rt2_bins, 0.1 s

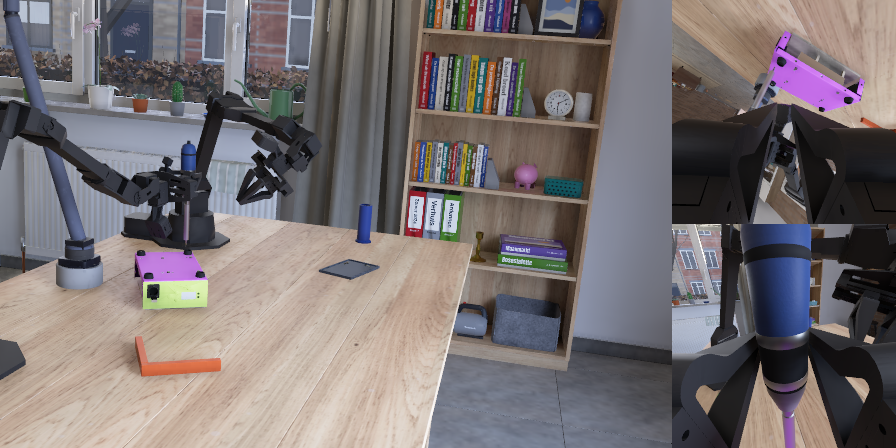R 206 131 1006, 25 96 9, 97 -25 0, 34. L 320 150 965, -66 -37 -65, 69 -64 -33, 13. Camera 897 -1465 1298, -21 95 -22, 97 23 7

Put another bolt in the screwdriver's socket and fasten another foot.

0 130 127 126 128 128 128 141 128 128 128 128 128 128 206
